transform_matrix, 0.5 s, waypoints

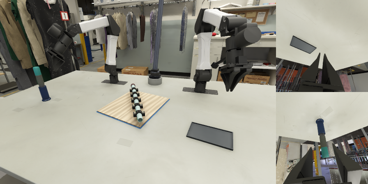R 361 -501 173, 60 -39 -70, 56 83 1, 62. L 312 403 128, 40 14 -91, -32 95 0, 12. Camera 971 268 381, -84 -35 -41, -37 93 -4
right matrix: -0.578 0.556 0.597 0.361 0.392 0.831 -0.395 -0.501 -0.716 0.006 -0.698 0.173; gripper: 0.062
left matrix: -0.859 -0.317 0.401 0.312 -0.286 0.948 0.137 0.403 -0.424 0.003 -0.906 0.128; gripper: 0.012

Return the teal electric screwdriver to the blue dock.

right matrix: -0.577 0.556 0.598 0.351 0.391 0.831 -0.395 -0.494 -0.717 0.006 -0.697 0.176
left gripper: 0.013
